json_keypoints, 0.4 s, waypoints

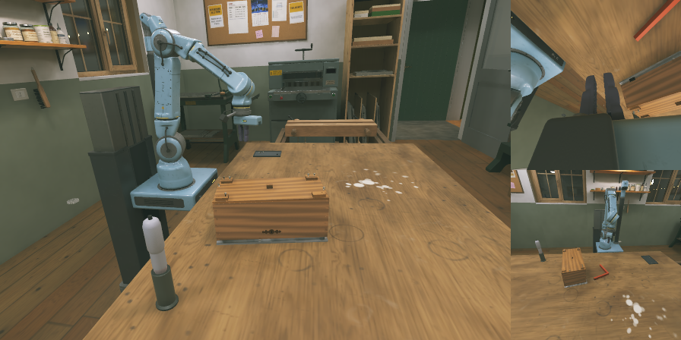R 390 -39 205, -2 -7 -100, 94 -33 0, 11. Base. Camera 661 -1092 479, -20 91 -35, 98 19 -5
{"arm": {"points": [392.9, -30.2, 324.7, 375.8, -33.7, 205.0, 405.1, -44.0, 205.1]}, "base": [0.0, 0.0, 0.000]}

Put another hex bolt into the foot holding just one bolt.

{"arm": {"points": [388.7, 160.8, 318.8, 368.8, 127.3, 204.3, 399.6, 123.7, 204.2]}}
